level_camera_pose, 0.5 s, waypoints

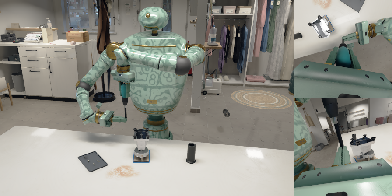R -124 586 1239, 98 1 -19, -19 0 -98, 2. L -116 440 1238, 1 100 -1, -75 1 66, 34. Base. Camera 735, 0 35 94, 100 0 0
R469647560598501481481500402002 L471610559501600499425501566034 B500500500

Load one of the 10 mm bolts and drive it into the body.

R468647560598500481481500402010 L471610559500600500425500566024
